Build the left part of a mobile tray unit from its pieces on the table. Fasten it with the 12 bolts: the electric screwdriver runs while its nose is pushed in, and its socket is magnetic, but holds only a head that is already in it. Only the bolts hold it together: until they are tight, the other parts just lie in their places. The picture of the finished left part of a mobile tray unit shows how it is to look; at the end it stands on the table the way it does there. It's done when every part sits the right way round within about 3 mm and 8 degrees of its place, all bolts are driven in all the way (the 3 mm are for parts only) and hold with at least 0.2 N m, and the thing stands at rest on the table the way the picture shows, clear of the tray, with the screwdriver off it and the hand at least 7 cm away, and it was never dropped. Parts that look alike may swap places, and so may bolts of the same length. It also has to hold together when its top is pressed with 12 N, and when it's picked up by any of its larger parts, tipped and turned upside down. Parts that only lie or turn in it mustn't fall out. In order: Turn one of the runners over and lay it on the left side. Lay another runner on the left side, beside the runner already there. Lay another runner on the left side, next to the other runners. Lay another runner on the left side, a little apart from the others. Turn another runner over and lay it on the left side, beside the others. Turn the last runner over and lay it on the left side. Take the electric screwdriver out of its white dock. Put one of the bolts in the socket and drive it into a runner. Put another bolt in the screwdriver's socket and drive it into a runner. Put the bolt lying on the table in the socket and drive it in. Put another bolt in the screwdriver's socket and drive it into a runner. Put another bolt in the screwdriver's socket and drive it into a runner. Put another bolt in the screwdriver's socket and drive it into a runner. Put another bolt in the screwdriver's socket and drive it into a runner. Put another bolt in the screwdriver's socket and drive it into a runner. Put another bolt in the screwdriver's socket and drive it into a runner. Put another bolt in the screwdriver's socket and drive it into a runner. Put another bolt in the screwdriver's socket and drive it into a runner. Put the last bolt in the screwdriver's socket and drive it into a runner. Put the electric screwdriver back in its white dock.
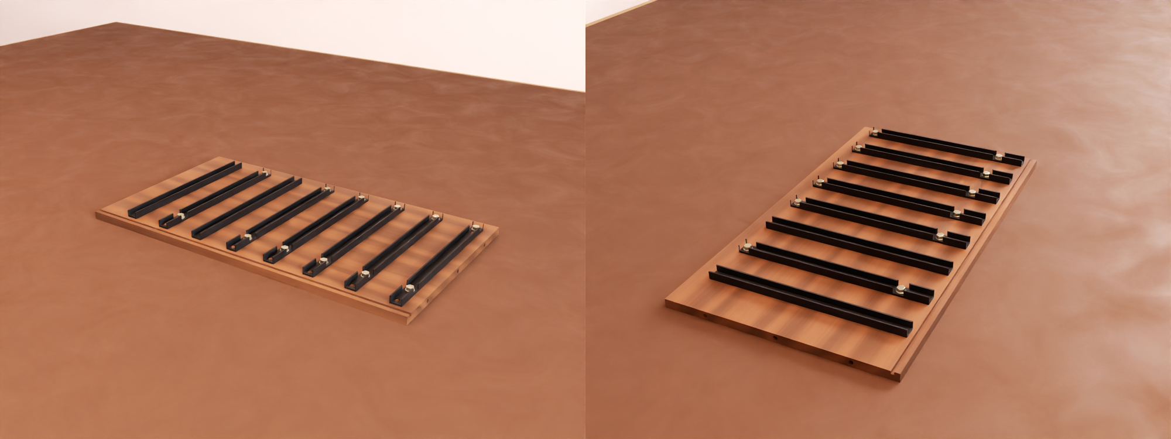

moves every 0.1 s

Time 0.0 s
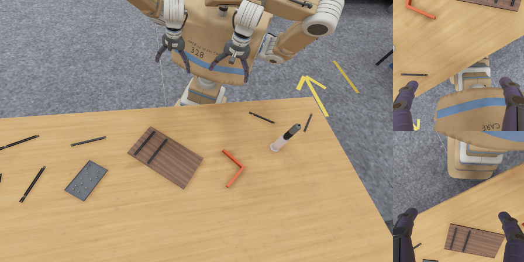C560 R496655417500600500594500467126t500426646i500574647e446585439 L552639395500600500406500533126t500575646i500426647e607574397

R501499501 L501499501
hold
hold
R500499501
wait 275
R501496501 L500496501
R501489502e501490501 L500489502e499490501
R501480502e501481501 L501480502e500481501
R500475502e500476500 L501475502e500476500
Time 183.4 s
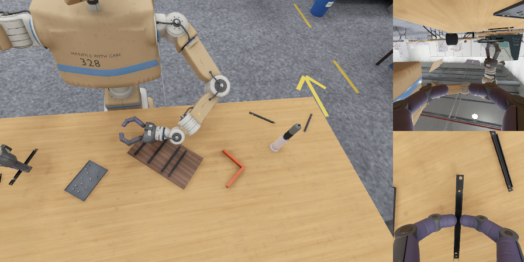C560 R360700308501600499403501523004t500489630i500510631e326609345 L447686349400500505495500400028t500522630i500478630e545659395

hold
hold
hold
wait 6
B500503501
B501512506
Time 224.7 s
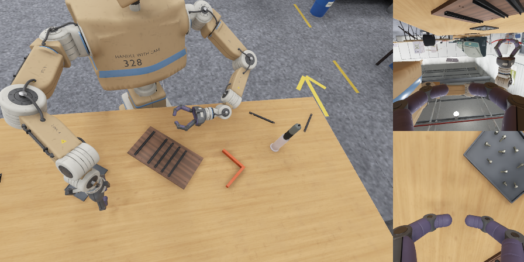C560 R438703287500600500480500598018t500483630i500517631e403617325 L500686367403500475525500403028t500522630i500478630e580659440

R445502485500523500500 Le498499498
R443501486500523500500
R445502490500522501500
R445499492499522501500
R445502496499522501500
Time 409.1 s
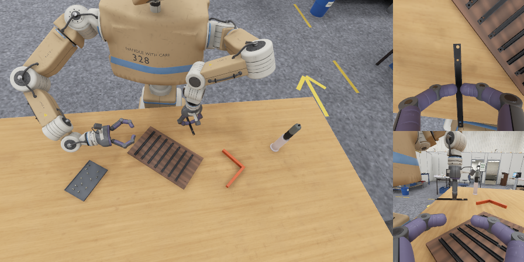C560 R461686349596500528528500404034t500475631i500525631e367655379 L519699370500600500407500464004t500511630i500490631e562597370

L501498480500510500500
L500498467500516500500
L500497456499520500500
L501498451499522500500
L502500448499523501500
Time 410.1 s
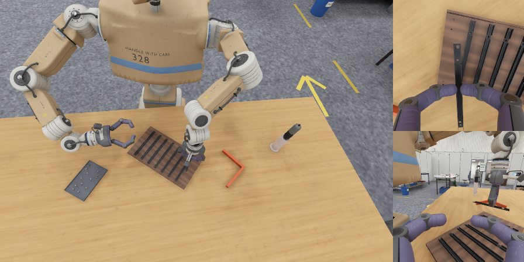C560 R461686349596500528528500404034t500475631i500525631e367655379 L521702326500600501406500534004t500511630i500490631e552607365

L499513465499517500500
L499514476498512500500
L500515487498507500500
L502517495
L502517499499501500500
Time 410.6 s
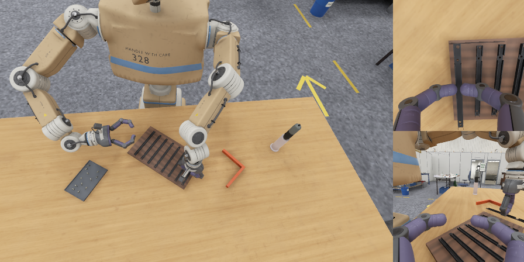C560 R461686349596500528528500404034t500475631i500525631e367655379 L522711314500600500414500551004t500511630i500490631e542618363

L501511501
hold
hold
hold
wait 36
L502500503
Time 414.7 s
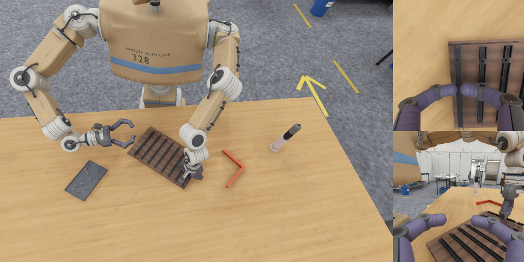C560 R461686349596500528528500404034t500475631i500525631e367655379 L522714314500600499414500551004t500511630i500490631e541620363

L503502505
L503504507
hold
L502500503
L501499502
hold
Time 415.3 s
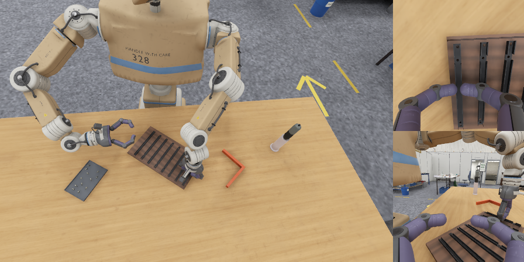C560 R461686349596500528528500404034t500475631i500525631e367655379 L522715315500600499414500551004t500511630i500490631e543620363

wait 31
L501499502
L501500502501500500500
hold
L501500502
L501500502
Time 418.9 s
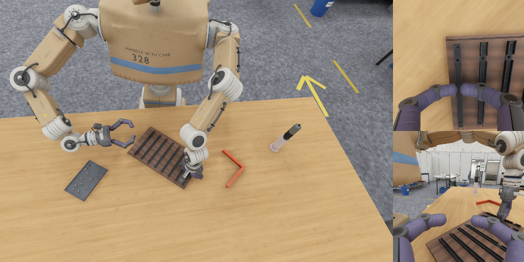C560 R461686349596500528528500404034t500475631i500525631e367655379 L522716315500600501414500551004t500511630i500490631e542621363

L501501502
L501500501
hold
hold
hold
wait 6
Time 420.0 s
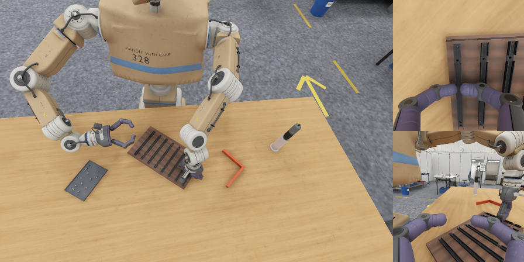C560 R461686349596500528528500404034t500475631i500525631e367655379 L522716315500600500414500551004t500511630i500490631e542621363

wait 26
Lt500494497i500510495
Lt500498499i500503499
Lt500501500i500499500
Lt500504500i500497500
Li500496500
hold
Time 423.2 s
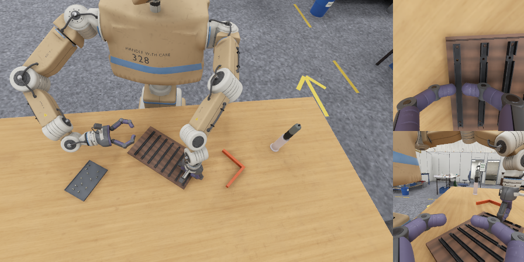C560 R461686349596500528528500404034t500475631i500525631e367655379 L522716315500600500414500551009t500514630i500488631e542621363

hold
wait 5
L501497502
L501491502
L501483502
L502473502
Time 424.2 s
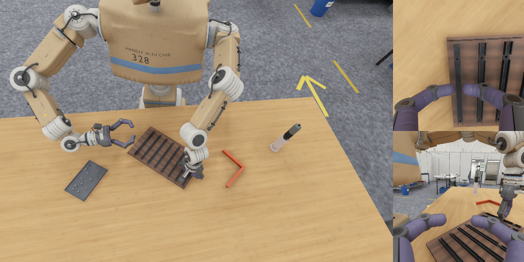C560 R461686349596500528528500404034t500475631i500525631e367655379 L522713315500600500414500551012t500515630i500486631e543619363

L502466502
L502467501
L502476501
L502487502
hold
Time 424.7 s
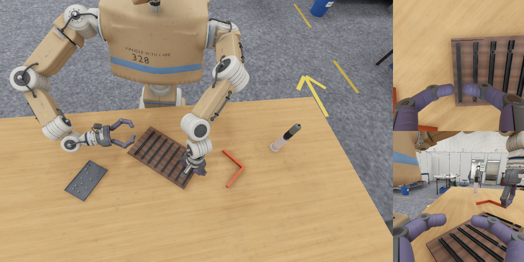C560 R461686349596500528528500404034t500475631i500525631e367655379 L522700315500600500414500551012t500515630i500486631e544610364

hold
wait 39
Lt500503503i500497503
Lt500514511i500483512
Lt500536517i500461517
Lt500550512i500449511
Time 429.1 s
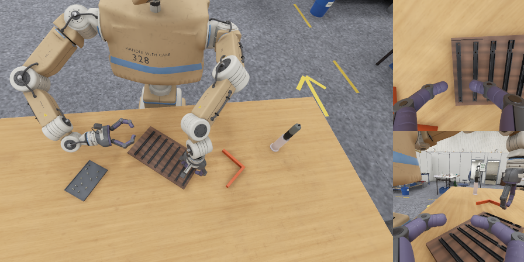C560 R461686349596500528528500404034t500475631i500525631e367655379 L522700315500600500414500551047t500532643i500468644e544610364

Lt500540504
Li500476498
Lt500510498
hold
Lt500503499
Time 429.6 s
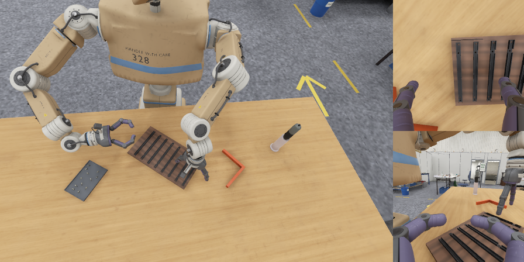C560 R461686349596500528528500404034t500475631i500525631e367655379 L522700315500600500414500551126t500574646i500426647e544610364

hold
hold
Lt500499500
Lt500499500
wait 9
L507495502
L518490503
L531483502
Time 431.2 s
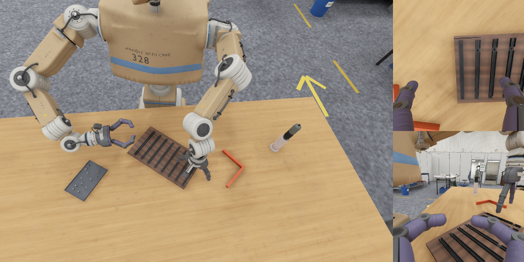C560 R461686349596500528528500404034t500475631i500525631e367655379 L525699315500600500414500551126t500574646i500426647e547608365

L542477501
L548473499
L547472500
L540476501
L529484502
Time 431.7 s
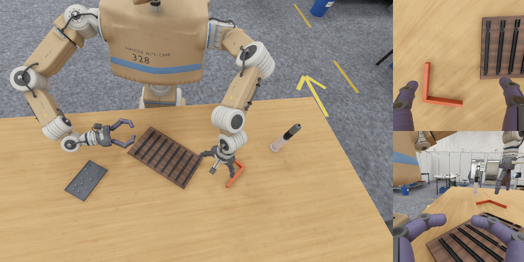C560 R461685349596500528528500404034t500475631i500525631e367655379 L547686316500600500414500551126t500574646i500426647e561598369

L517491502
L508495502
hold
L500499502
hold
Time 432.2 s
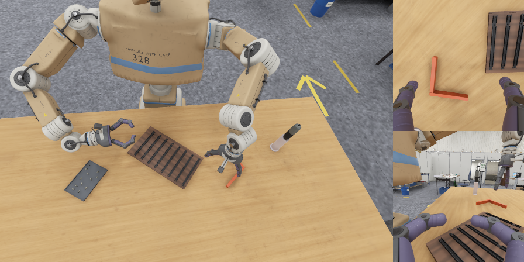C560 R461686349596500528528500404034t500475631i500525631e367655379 L552684316500600500414500551126t500574646i500426647e563597370

hold
B499505500
B498513500
B497522499
B496532499
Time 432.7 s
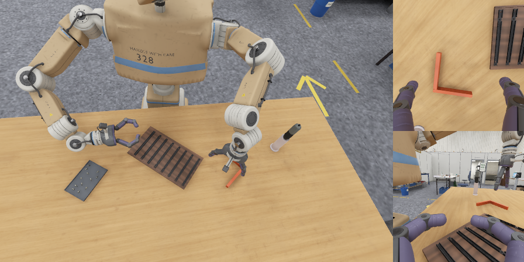C560 R467686350596500528528500404034t500475631i500525631e371655380 L558684317500600500414500551126t500574646i500426647e568597371

B494541499
B493548500
B492556500
B491561499
B490567499
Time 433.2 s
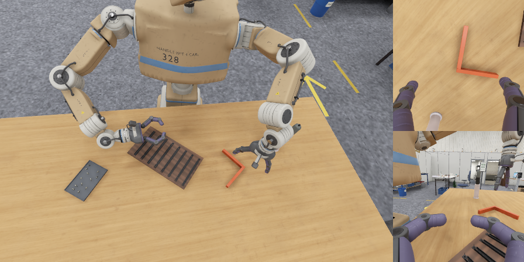C560 R495686355596500528528500404034t500475631i500525631e398655385 L586684321500600500414500551126t500574646i500426647e594597375

B490569499
B489572499
B489572499
B490569499
B490568499
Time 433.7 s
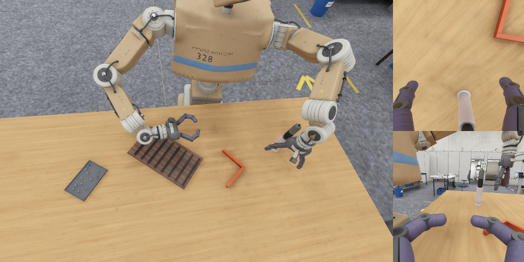C560 R532685361596500528528500404034t500475631i500525631e434655392 L622684328500600500414500552126t500574646i500426647e630597381

B491563499
B491559499
B492553500
B493546500
B495536499
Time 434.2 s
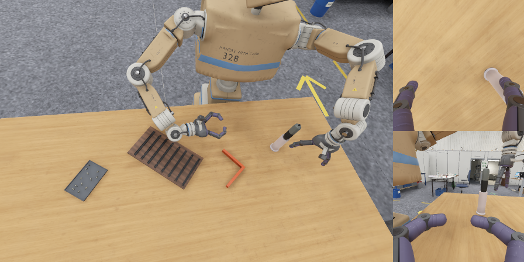C560 R560685366596500527527500404034t500475631i500525631e463655397 L650684332500600500415500552126t500574646i500426647e659597386

B496528499
B497520500
hold
hold
hold
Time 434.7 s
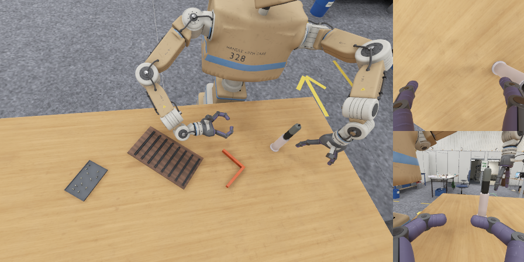C560 R565686367596500527527500404034t500475631i500525631e471655398 L656684333500600500415500552126t500574646i500426647e667597387

hold
hold
hold
hold
hold
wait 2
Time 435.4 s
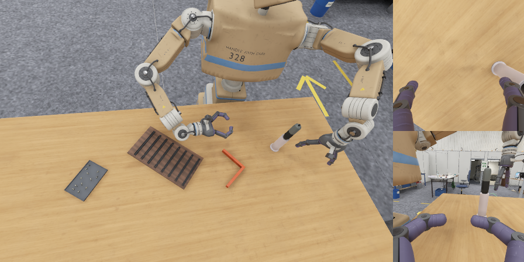C560 R565686367596500527527500404034t500475631i500525631e471655398 L656684333500600500415500552126t500574646i500426647e667597387

hold
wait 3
L499495503500499500500t500492500i500509500
L495485506500497500500t500488500i500512500
L490473510500494500500t500489500i500510500
L486461514500491500500t500492500i500510499
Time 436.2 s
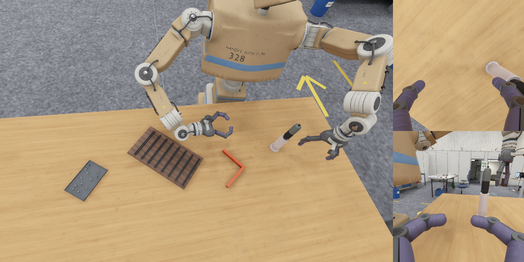C560 R565686367596500527527500404034t500475631i500525631e471655398 L653677335500600500412500547107t500562646i500438647e667593389

L484453517500488500500t500494500i500510500
L483450518500487500500t500495500i500510500
L482454519500487500500t500494500i500511500
L480467522501489500500t500493500i500511500
L478480525501490500500t500493500i500511500
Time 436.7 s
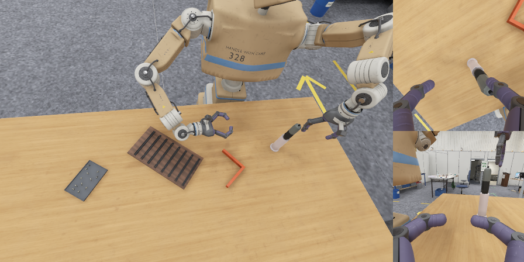C560 R565686367596500527527500404034t500475631i500525631e471655398 L642656344500600500404500527080t500551646i500455647e664580397

L477491526500491500500t500493500i500511500
L477497526500492500500t500493500i500511500e499493506
L479500523501493500500t500492500i500505500
L483501519501495501500t500492500i500504500
L491500511t500490500
